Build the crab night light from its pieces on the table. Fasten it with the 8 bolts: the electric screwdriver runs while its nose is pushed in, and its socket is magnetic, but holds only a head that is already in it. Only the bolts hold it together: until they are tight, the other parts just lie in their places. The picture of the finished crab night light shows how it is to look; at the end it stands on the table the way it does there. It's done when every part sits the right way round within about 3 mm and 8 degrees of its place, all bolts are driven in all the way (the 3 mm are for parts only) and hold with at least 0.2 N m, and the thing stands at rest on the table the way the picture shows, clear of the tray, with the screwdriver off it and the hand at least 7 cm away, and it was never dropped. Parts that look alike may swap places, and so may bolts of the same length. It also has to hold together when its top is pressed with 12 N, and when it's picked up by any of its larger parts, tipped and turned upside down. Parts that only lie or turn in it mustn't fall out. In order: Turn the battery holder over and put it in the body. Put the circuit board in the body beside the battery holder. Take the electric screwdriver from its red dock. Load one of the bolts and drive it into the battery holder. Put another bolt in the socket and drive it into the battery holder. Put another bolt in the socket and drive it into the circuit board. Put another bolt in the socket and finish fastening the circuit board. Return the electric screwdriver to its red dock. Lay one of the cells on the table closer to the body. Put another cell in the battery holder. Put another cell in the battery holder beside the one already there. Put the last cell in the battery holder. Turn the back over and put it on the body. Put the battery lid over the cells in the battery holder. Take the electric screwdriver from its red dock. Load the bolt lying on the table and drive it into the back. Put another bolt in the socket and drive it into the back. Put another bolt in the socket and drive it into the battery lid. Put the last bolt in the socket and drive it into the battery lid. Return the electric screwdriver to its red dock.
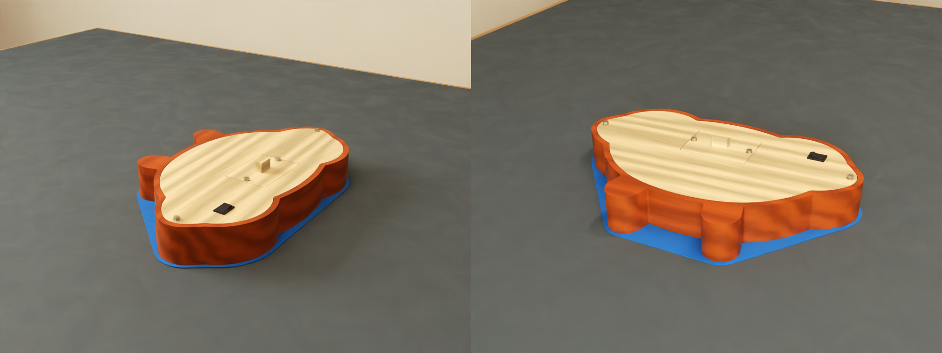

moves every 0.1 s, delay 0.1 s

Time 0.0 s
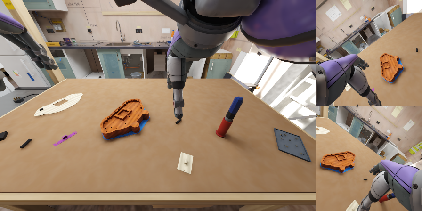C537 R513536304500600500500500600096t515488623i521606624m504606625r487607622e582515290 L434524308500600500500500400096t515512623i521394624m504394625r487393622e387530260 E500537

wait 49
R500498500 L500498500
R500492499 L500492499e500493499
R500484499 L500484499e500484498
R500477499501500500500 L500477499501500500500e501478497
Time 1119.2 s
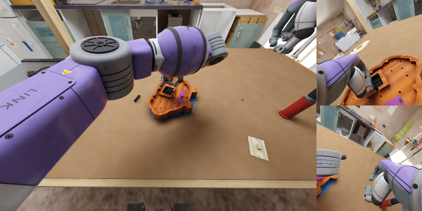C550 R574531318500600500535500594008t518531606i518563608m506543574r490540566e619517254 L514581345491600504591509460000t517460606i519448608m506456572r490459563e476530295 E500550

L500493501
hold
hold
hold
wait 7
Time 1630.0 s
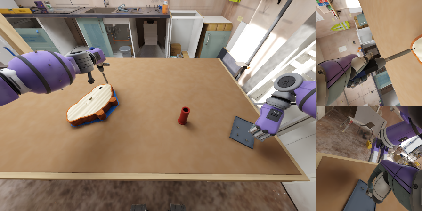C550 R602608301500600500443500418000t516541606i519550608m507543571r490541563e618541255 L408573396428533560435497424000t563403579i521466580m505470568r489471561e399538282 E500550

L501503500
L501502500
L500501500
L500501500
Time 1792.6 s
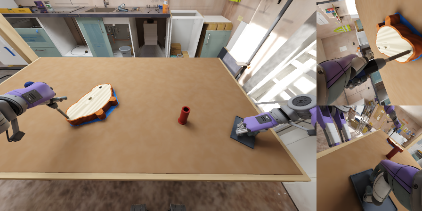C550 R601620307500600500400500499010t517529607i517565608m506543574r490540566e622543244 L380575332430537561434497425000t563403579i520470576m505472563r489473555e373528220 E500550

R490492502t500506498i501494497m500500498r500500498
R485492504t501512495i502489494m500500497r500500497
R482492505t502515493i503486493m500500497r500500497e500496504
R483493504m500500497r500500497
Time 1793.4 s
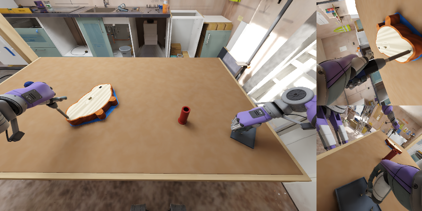C550 R591614309500600500400500499000t518541603i520554604m506543570r490540562e622541245 L380575332430537561434497425000t563403579i520470576m505472563r489473555e373528219 E500550

hold
hold
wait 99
R501500500500502500500
R501499500500505500500
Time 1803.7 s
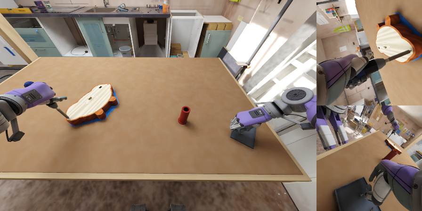C550 R591614309500600500400500499003t518534606i518560608m506543574r490540566e622541245 L380575332430537561434497425000t563403579i520470576m505472563r489473555e373528219 E500550

R501499500500508500500
R501499500500512500500
R502498500500516500500
R502497501500517500500
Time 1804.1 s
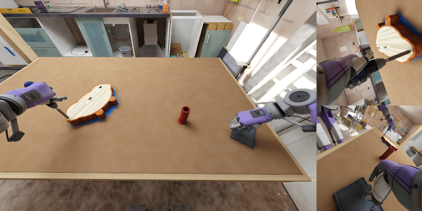C550 R591614310500600500401500511003t518534606i518560608m506543574r490540566e623539243 L380575332430537561434497425000t563403579i520470576m505472563r489473555e373528219 E500550

R502497501500518500500
R502498500500518500500
R502498500500518500500
R502498501500518500500
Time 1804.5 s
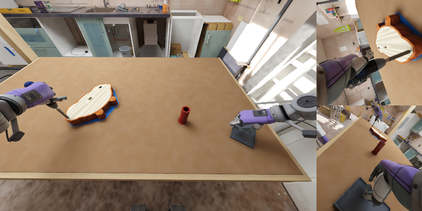C550 R592613310500600499406500535003t518534606i518560608m506543574r490540566e624535237 L380575332430537561434497425000t563403579i520470576m505472563r489473555e373528219 E500550

R502498501501518501500
R502498501501517501500
R502498500500518500500
R502498500500518500500
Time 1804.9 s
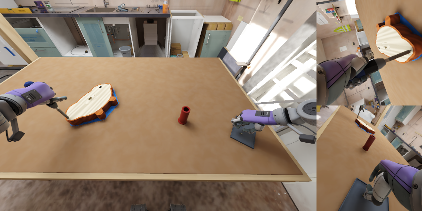C550 R593612311499600500421499561003t518534606i518560608m506543574r490540566e625532233 L380575332430537561434497425000t563403579i520470576m505472563r489473555e373528219 E500550

R503498500500518500500
R502498500500518500500
R502497501500518500500
R502497501500518500500
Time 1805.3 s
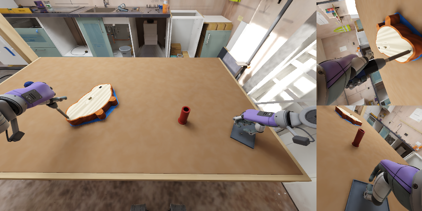C550 R594611311500600500440500580003t518534606i518560608m506543574r490540566e626528229 L380575332430537561434497425000t563403579i520470576m505472563r489473555e373528219 E500550

R501498501500518500500
R501498500500518500500
R502498500500518500500
R502498501500518500500
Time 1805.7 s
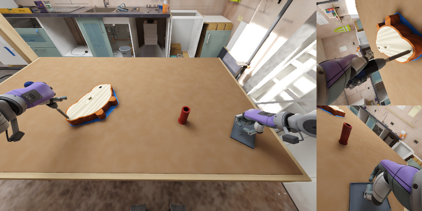C550 R595610311500600500464500593003t518534606i518560608m506543574r490540566e626526227 L380575332430537561434497425000t563403579i520470576m505472563r489473555e373528219 E500550

R502498502500519500500
R503497502500519500500
R503497501500518500500
R502498501500518500500
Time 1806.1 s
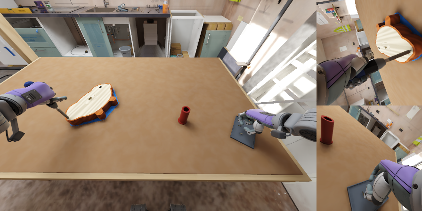C550 R596609311500600500487500599003t518534606i518560608m506543574r490540566e626526226 L380575332430537561434497425000t563403579i520470576m505472563r489473555e373528219 E500550

R502498501500519500500
R502498501500519500500
R502498501501518500500
R502498501501518500500
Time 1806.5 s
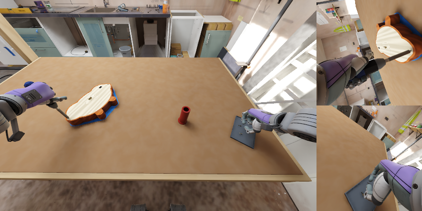C550 R597608312499600500519500598003t518534606i518560608m506543574r490540566e626527228 L380575332430537561434497425000t563403579i520470576m505472563r489473555e373528219 E500550

R503498502500518500500
R506499503499518500500
R508501503500518499500
R509502504500518499500
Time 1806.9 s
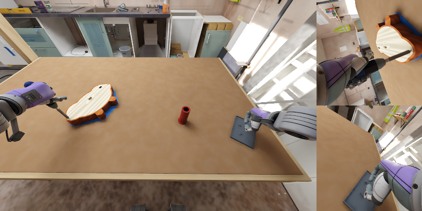C550 R599607313499600500545500590003t518534606i518560608m506543574r490540566e626530231 L380575332430537561434497425000t563403579i520470576m505472563r489473555e373528219 E500550

R509502504500517500500
R509502504500516500500
R508506504500513500500
R507511504500508500500
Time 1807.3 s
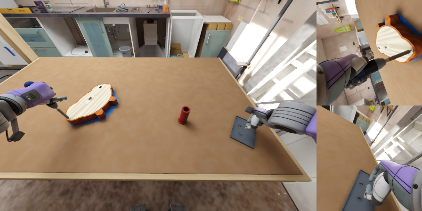C550 R602608314500600501564500577003t518534606i518560608m506543574r490540566e625534235 L380575332430537561434497425000t563403579i520470576m505472563r489473555e373528219 E500550

R506515504
R504516503500501499500e498505508
R503514502
R501506502500500500500
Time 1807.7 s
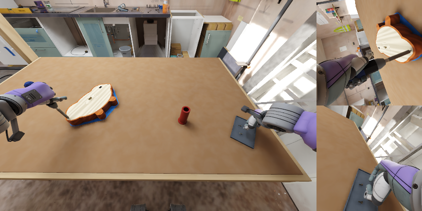C550 R605613316500600500572500570003t518534606i518560608m506543574r490540566e624537238 L380575332430537561434497425000t563403579i520470576m505472563r489473555e373528219 E500550

hold
hold
hold
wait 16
R499501501500499500500
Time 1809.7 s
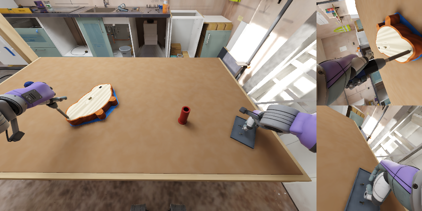C550 R605616316500600500572500570003t518534606i518560608m506543574r490540566e624538239 L380575332430537561434497425000t563403579i520470575m505472563r489473555e373528219 E500550

R496504504500496500500
R494507507500494500500
R495508506500494500500
R496508504500496500500
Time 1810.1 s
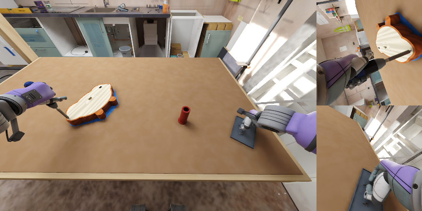C550 R604618318500600500567500574003t518534606i518560608m506543574r490540566e623539240 L380575332430537561434497425000t563403579i520470575m505472563r489473555e373528219 E500550

R498509501500498500500
R500508500
hold
hold
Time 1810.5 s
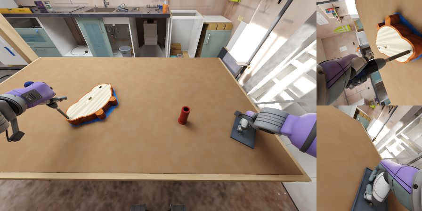C550 R603621319500600500565500576003t518534606i518560608m506543574r490540566e623541241 L380575332430537561434497425000t563403579i520470575m505472563r489473555e373528219 E500550

hold
hold
R500500500
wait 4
R500501499t500501500i500499500
Rt500505500i500495500
hold
Ri501495500
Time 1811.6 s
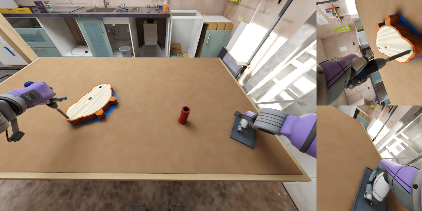C550 R603621319500600500565500576000t518536606i518558608m506543574r490540566e623541241 L380575332430537561434497425000t563403579i520470575m505472563r489473555e373528219 E500550

Ri501495500
Rt500501500i501495500
Rt500501500
Rt500504500
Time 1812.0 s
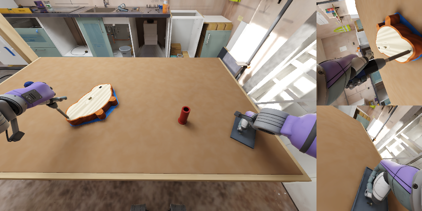C550 R603621319500600500565500576000t518539607i519552608m506543574r490540566e623541241 L380575332430537561434497425000t563403579i520470575m505472563r489473555e373528219 E500550

Rt500501499i500498499
Rt500502498i500497498m500500497r500500498
Rr500500497
Rt500503498m500500497
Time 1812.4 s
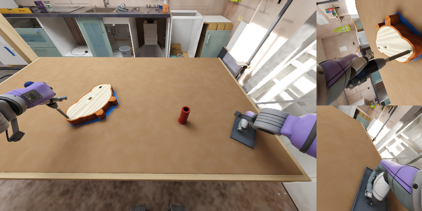C550 R603621319500600500565500576000t518539606i519552608m506543572r490541565e623541241 L380575332430537561434497425000t563403579i520470575m505472563r489473555e373528219 E500550

Rm500500497r500500497
Rt500503499m500500497r500500497
hold
Rm500500498r500501498
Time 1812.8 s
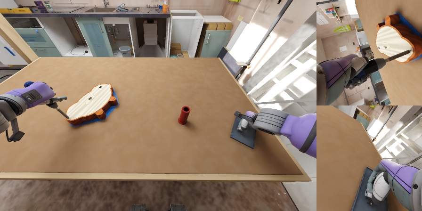C550 R603621319500600500565500576000t518539606i519552608m507544569r490541561e623541241 L380575332430537561434497425000t563403579i520470575m505472563r489473555e373528219 E500550

Ri501497498
hold
R500499501
hold
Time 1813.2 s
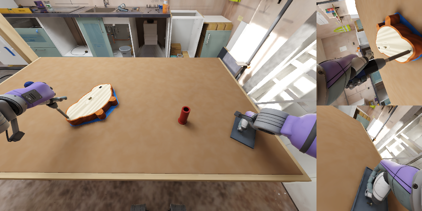C550 R603621319500600500565500576000t518539606i520552608m507544567r490542560e623541241 L380575332430537561434497425000t563403579i520470575m505472563r489473555e373528219 E500550

R500498501
R500497500
R500496500
R501497500
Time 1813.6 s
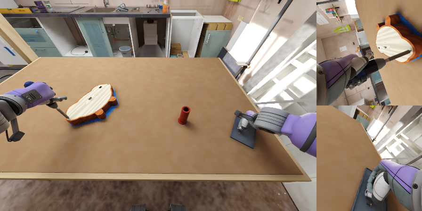C550 R603620319500600500565500576000t518539606i520552608m507544567r490542560e623540241 L380575332430537561434497425000t563403579i520470575m505472563r489473555e373528219 E500550

R501498500
hold
hold
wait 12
Ri500496498
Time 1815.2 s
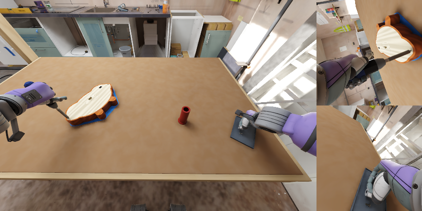C550 R603619319500600500565500576000t518539606i520552608m507544567r490542560e623540241 L380575332430537561434497425000t563403579i520470575m505472563r489473555e373528219 E500550

hold
Rt501503499
hold
hold
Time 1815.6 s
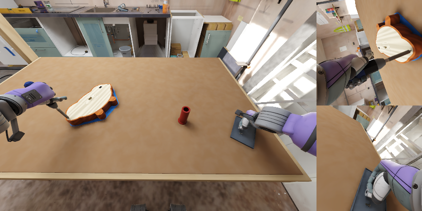C550 R603619319500600500565500576000t518539606i519552608m507543567r490542560e623540241 L380575332430537561434497425000t563403579i520470575m505472563r489473555e373528219 E500550

hold
hold
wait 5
R500499500t500505497i501494496 L500500500
R499495500t501510494i502490493 L500502500
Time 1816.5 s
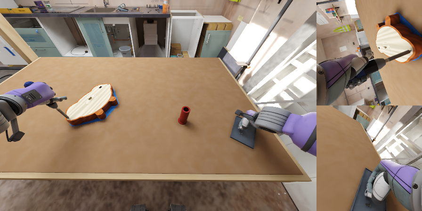C550 R603619319500600500565500576000t518539606i519552608m507543567r490542560e623540241 L380575332430537561434497425000t563403579i520470575m505472563r489473555e373528219 E500550

R498490500t502515491i503486489m500501499r500500499 L500504500
R494486501t502516491i503485489m500501498r500501498 L501504500
R488483502i503485489m500500497 L501505499
R480478503500499500500m500500497r500501498 L500507500
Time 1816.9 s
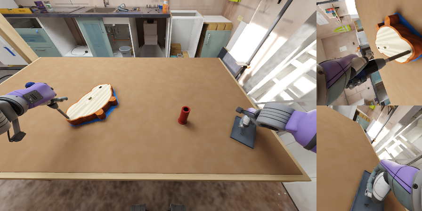C550 R602616319500600500565500576000t518540606i520552608m507544566r490542559e623539241 L380576332430537561434497425000t563403579i520470575m505472563r489473555e373528220 E500550

R475473503500498500500m500501498r500501498 L500507500
R475472503501494499500 Lr500497496
R478475502502490497500 L500505499
R480477502502487496500 L500505500
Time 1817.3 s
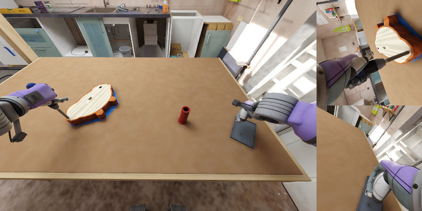C550 R591603321501600502560498580000t518540607i519552608m507545563r490543556e623538243 L380577332430537561434497425000t563403579i520470575m505472563r489473555e373528221 E500550

R481480501502484496500
R481481502503483496500
R482482502503483496500m500500499
R482482502503483496500 L500505500
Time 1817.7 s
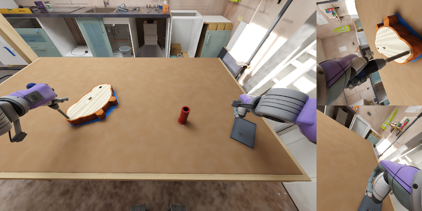C550 R583594321507600507539491592000t518540607i519552608m507545563r490543556e623537242 L380577332430537561434497425000t563403579i520470575m505472563r489473555e373528221 E500550

R482483501503483497500
R481483502503483497500
R481482502503483496500
R481481501503483496500 L500505499
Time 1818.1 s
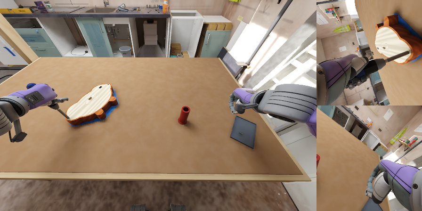C550 R576588322510599513517486597000t518540607i519552608m507545562r490543556e624535241 L380577332430538561434497425000t563403579i520470575m505472563r489473555e373528221 E500550

R481482501503483496500
R480483501503483496500
R480487502503483496500
R478492502503483496500 L499505500
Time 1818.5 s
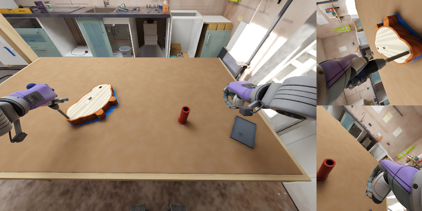C550 R567579323512597521487481597000t518540607i519552608m507545562r490543556e624534241 L380577332430537561434497425000t563403579i520470575m505472562r489473555e373528221 E500550

R475497502503483497500
R474499501503483497500e497502509 L500505500
R473501501503483496500 Le500504501
R473501501503483496500t502515491e496504513
